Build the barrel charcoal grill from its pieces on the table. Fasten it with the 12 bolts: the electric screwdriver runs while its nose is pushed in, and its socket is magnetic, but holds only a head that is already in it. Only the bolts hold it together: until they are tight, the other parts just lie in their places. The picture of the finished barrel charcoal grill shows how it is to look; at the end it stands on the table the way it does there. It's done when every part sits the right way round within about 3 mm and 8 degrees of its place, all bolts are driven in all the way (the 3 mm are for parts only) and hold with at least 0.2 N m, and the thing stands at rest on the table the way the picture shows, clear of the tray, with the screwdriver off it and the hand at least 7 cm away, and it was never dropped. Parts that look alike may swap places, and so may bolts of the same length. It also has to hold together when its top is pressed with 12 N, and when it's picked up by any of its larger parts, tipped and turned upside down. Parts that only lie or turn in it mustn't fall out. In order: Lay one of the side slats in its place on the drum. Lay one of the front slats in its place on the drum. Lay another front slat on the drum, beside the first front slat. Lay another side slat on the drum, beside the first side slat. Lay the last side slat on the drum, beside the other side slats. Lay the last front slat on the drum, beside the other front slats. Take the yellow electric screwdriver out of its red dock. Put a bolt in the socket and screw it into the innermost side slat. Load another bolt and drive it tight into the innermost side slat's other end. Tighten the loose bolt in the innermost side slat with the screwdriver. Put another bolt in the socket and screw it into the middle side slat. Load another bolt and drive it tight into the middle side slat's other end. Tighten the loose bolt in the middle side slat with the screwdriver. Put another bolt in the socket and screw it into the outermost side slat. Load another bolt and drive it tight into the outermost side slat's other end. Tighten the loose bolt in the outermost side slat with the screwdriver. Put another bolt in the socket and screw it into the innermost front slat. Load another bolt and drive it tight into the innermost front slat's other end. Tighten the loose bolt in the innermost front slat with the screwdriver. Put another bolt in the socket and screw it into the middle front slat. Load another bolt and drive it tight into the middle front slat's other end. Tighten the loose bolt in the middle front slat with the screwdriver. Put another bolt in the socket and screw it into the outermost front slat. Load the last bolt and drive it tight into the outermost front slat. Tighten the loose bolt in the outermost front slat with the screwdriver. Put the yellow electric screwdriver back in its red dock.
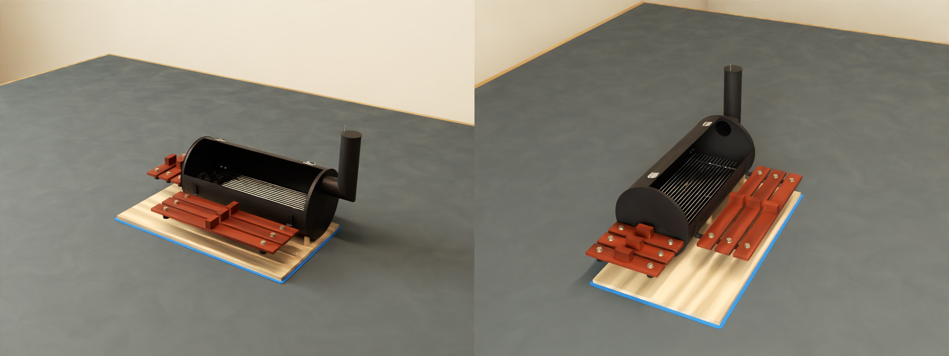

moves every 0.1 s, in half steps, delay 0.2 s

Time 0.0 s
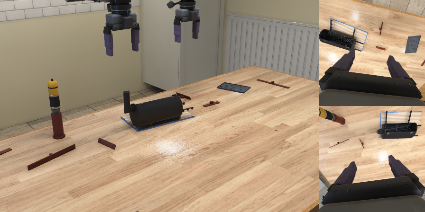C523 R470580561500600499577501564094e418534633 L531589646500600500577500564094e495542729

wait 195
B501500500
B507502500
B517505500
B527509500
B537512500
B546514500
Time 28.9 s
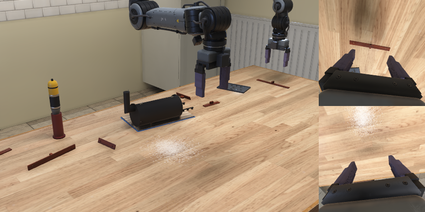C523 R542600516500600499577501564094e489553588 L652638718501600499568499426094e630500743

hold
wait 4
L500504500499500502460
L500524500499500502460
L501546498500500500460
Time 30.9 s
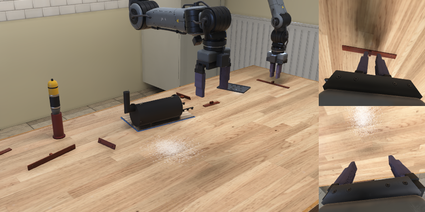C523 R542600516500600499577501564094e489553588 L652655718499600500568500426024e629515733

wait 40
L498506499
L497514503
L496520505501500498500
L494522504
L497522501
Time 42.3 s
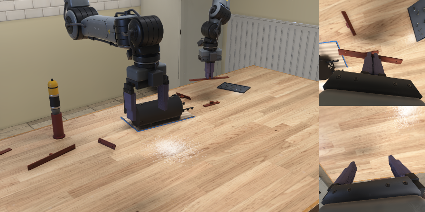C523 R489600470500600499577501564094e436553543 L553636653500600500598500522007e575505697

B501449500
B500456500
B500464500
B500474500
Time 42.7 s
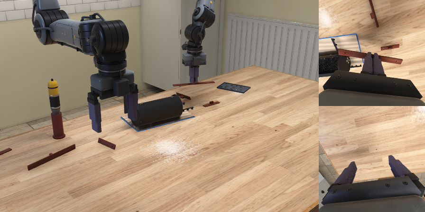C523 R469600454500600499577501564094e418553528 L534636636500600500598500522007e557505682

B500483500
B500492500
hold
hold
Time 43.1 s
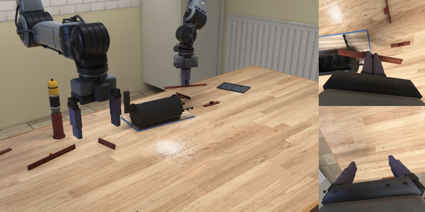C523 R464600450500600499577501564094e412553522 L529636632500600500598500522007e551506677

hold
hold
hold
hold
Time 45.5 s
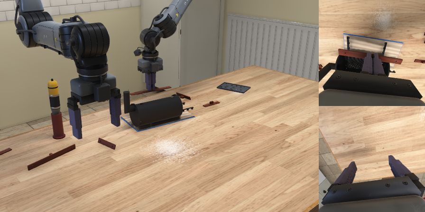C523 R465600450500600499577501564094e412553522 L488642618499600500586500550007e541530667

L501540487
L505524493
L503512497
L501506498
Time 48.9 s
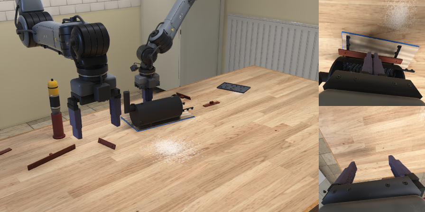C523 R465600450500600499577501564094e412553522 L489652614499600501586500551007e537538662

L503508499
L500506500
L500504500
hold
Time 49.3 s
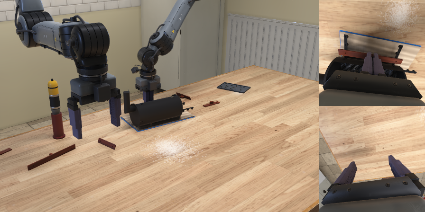C523 R465600450500600499577501564094e412553522 L490654614499600501586500551007e536538661

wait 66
L500500500500500500514
L500500500500500500513
hold
hold
hold
hold
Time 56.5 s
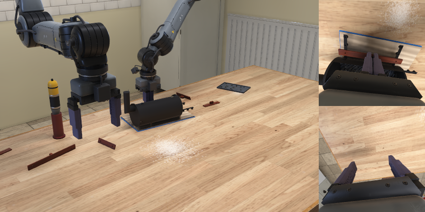C523 R465600450500600499577501564094e412553522 L490654614499600501586500551017e536538661

L499494502
L496476505e511488504
L499458514503502499500
L511450532504510495505
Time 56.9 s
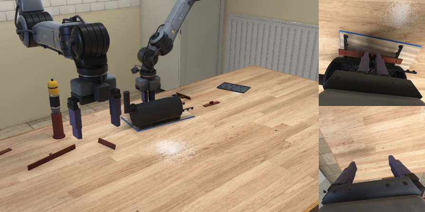C523 R465600450500600499577501564094e412553522 L489653614499600501586500551020e537537662

L522458547507522492526
L534484556513536490500
L541508555513546490540
L543518554511550494537
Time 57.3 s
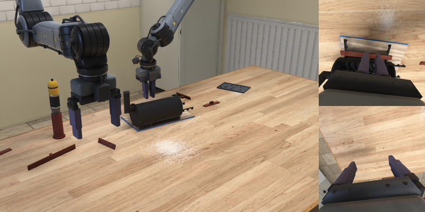C523 R465600450500600499577501564094e412553522 L492644622504600505591494540030e541531666

L544516552510550497540e522480494
L541514548511550500500
L537514547513550499514
L536512546517548496500
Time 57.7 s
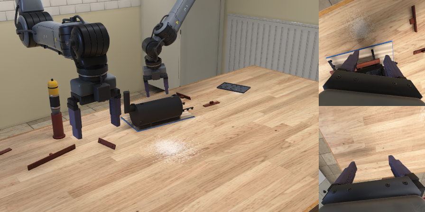C523 R465600450500600499577501564094e412554522 L503647635512599511599489497091e546527665

L537508547523546492500
L536504544529542488500
L531500540534536485500
L528498537537530482500
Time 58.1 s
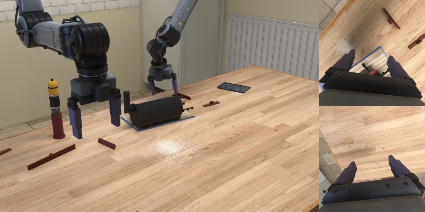C523 R465600450500600499577501564094e412553522 L510649644521596520593487465094e546527663

L529498535538526479500
L527498534542524476500
L526496532544520476500
L524498531544516474500e390570517
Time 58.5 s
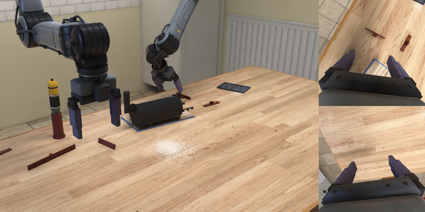C523 R465600450500600499577501564094e412554522 L516649653540583539580489441094e536539661

L526502538543512474500
L526514549539508477500e437540486
L531526542531506482500
L526526527515504489500
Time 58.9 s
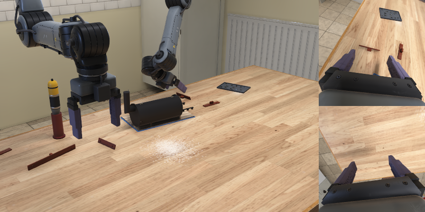C523 R465600450500600499577501564094e412553522 L522650661558559556571497430094e518550661

L516520513
L510512508
L504506506
hold
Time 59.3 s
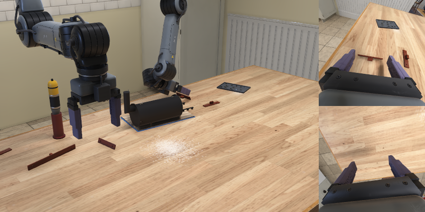C523 R465600450500600499577501564094e412553522 L527655666563549560569500428094e518552655

L500502500
hold
hold
hold
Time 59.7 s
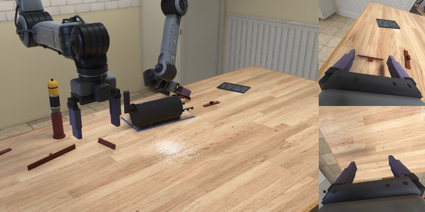C523 R465600450500600499577501564094e412553522 L528655667563549560569500428094e518552654

hold
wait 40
L503506503502500501500
L507516509
L509520510503500499500
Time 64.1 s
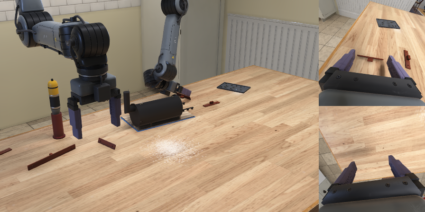C523 R465600450500600499577501564094e412553522 L528656667563549561569500428094e518553654

L510518508
L508516507
L508512507
L504510506
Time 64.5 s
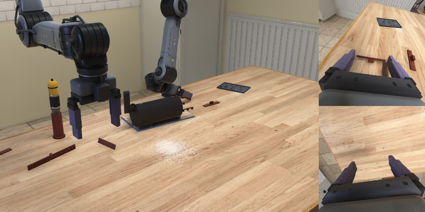C523 R465600450500600499577501564094e412553522 L530660669563548561569501428094e518554650

L503508503
hold
hold
L500500500500500500460
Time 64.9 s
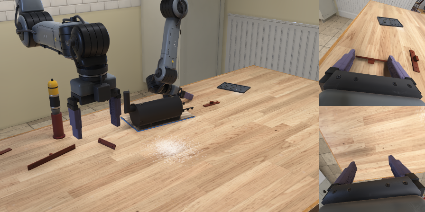C523 R465600450500600499577501564094e412553522 L531662670563548561569501428094e517554648

L500500500500500500460
L500500500500500500460
L500500500500500500490
L500500500500500500490
L500500500500500500490
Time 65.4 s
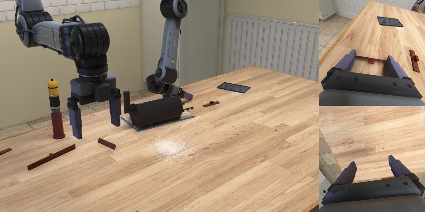C523 R465600450500600499577501564094e412553522 L531662670563548561569501428088e517554648

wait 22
L499498502
L497480501
L497458501499500502500
L500442494491500512500
L502438484480500522500
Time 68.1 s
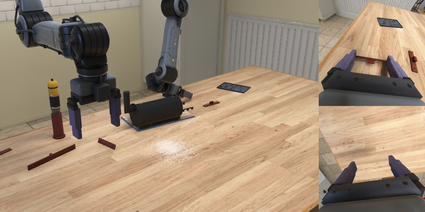C523 R465600450500600499577501564094e412553522 L530656670562550561570501428088e520552653

L505452472473500530500
L501476466468500539500
L494490465466502543500
L491494468465502546500
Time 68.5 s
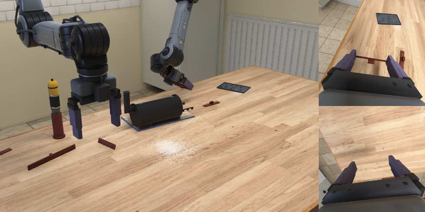C523 R465600450500600499577501564094e412553522 L530647663547575546568502427088e538536663

L489496463464502548500
L493496452463504546500
L497494437461506545500
L500492425461508545500
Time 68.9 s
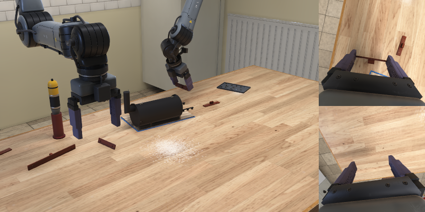C523 R465600450500600499577501564094e412553522 L528646654519596523565505425088e552516666

L502488413464512544500
L503486405465514544500
L502488413467510545500
L500490429468508548500
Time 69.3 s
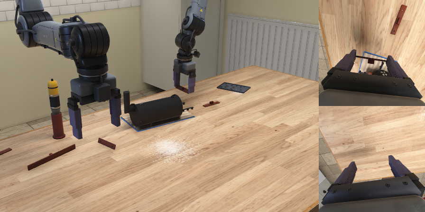C523 R465600450500600499577501564094e412553522 L528643637491600499558504419088e554507670

L496492445467506547500
L495492453467504547500
L495496459467502547500
L494504461467502545500
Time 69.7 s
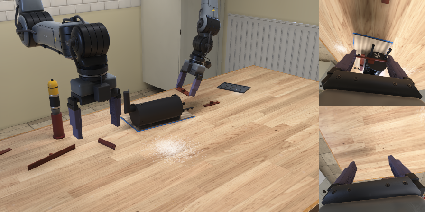C523 R465600450500600499577501564094e412553522 L527641623453585474552503415088e555508667

L489522463471502540500
L483540466475500535500
L482542476485500522500
L487534489
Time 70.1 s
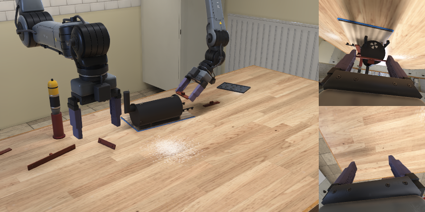C523 R465600450500600499577501564094e412553522 L525646617433563461551500414088e551524657

L497522497500500500500
L498512499
L498506499
hold
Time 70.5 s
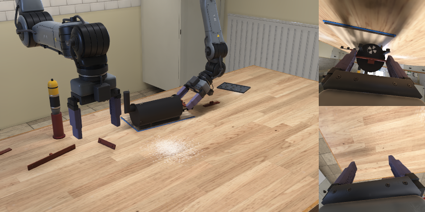C523 R465600450500600499577501564094e412553522 L523651615431560459551500414088e547530652

hold
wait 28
L498502499
L494504498
L493506495499500502500
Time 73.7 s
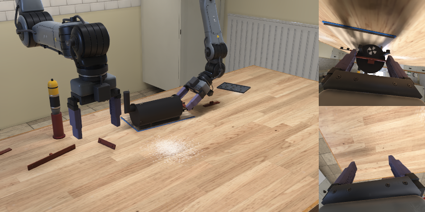C523 R465600450500600499577501564094e412553522 L523651615431560459551500414088e547531652

L495510496
L496510499
L498508499
L498508499
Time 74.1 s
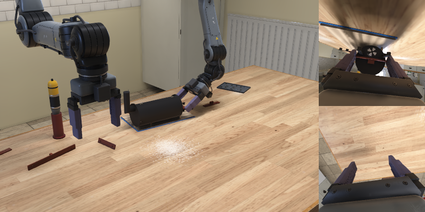C523 R465600450500600499577501564094e412553522 L522653614430559459551500414088e546533651

L498508499
hold
hold
hold
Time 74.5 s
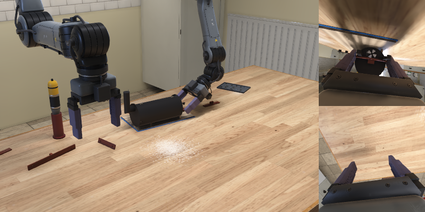C523 R465600450500600499577501564094e412553522 L521654614430559459551500414088e545534650

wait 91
L500502500500500500514
hold
hold
hold
L500498500
L509484506
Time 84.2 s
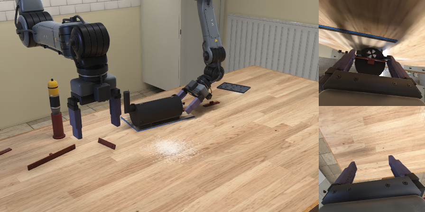C523 R465600450500600499577501564094e412553522 L521655614430559459551500414094e544534650

L523468511
L534450513504496500500
L536436506508494501500
L531436486521486502500e539430526
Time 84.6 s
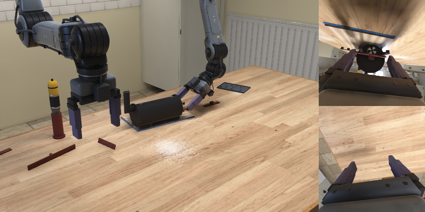C523 R465600450500600499577501564094e412553522 L526648616431560459552501414094e549528654

L520446465536474501500
L511460455541468499500
L507472455541466499500
L506482457541464499500
